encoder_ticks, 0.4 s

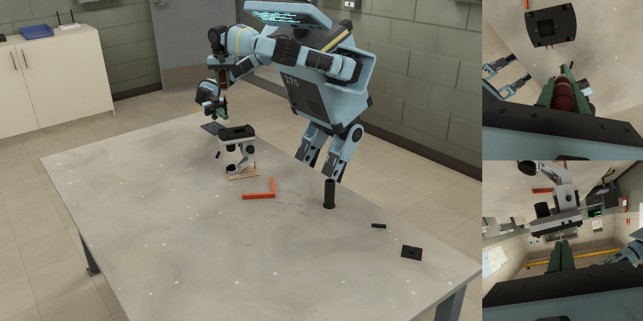R joints 64 45 -51 104 127 -46 111, 476 -67 220, 3 98 -18, -100 4 0, 1. L joints 136 1 -92 73 -67 95 -59, 477 -55 373, 0 0 -100, 74 -67 0, 31. Torso joints 437. Base. Camera 1374 1518 983, -46 -75 -48, -83 55 -6
2782,2562,1463,3231,3490,1526,3307,1,3598,2060,1004,2882,1281,3132,1375,31,437,0,0,2048

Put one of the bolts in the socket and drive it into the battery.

2779,2561,1463,3229,3491,1526,3304,0,3616,2060,976,2885,1302,3112,1648,21,438,0,0,2048
